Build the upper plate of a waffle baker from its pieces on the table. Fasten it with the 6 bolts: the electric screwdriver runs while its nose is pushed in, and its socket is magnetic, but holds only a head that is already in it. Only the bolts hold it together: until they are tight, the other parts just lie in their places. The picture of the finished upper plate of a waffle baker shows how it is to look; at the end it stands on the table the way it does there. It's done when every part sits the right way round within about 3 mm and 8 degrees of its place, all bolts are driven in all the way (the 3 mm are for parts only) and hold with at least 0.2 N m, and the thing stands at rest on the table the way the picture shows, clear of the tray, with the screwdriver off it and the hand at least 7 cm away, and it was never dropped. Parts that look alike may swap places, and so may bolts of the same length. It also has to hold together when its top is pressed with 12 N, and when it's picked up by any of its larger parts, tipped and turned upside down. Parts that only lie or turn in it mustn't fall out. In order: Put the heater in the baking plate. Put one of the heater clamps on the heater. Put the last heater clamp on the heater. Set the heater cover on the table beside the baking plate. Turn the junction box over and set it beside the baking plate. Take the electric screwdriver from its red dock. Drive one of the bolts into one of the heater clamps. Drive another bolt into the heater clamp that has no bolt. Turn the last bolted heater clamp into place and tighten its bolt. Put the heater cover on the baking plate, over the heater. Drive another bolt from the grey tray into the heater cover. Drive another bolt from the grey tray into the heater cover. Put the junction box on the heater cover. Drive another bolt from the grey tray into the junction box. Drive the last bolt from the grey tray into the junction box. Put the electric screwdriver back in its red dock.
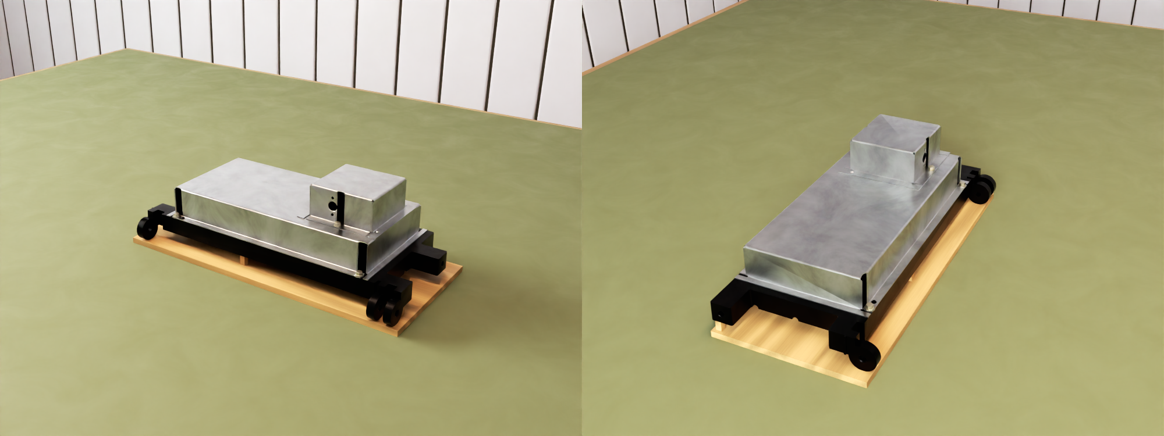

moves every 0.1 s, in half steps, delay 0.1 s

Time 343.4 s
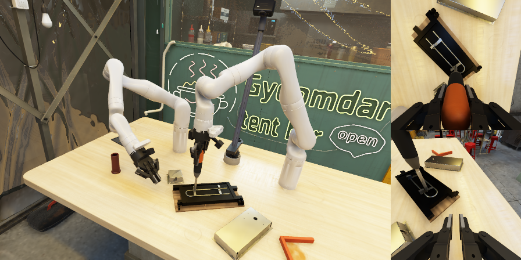C525 R474656452565561455443501418012e400560547 L518628453498600502449501414035e585521482

hold
L507524501
L507524501
hold
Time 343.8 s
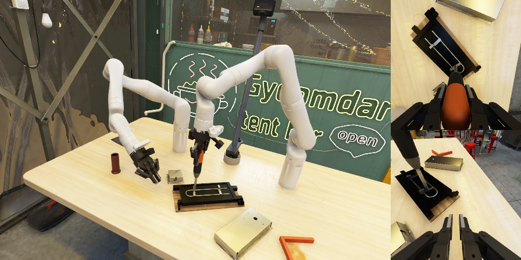C525 R474656452565561455443501418012e400560547 L518628453497600501449499414035e586520482

hold
hold
hold
L505522506
